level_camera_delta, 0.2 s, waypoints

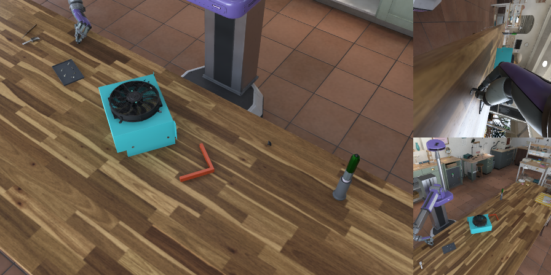R -610 1320 1691, -38 64 -66, 86 -1 -51, 0, tips 16 42 123, 17 57 121, 6 36 82, -8 29 68, -17 31 60. Base. Camera 1344, 0 77 63, 100 0 0

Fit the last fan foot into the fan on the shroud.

R499490500t500509497i501495499m501499496r500500499l500500502
